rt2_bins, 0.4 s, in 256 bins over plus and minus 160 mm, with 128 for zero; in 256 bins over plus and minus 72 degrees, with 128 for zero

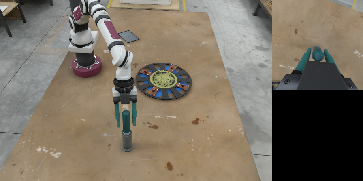R 302 -501 920, 7 -33 -94, -97 -22 1, 46. Camera 385 -996 1563, -7 72 -69, 100 10 0

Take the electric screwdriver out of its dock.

0 129 124 116 128 127 128 236
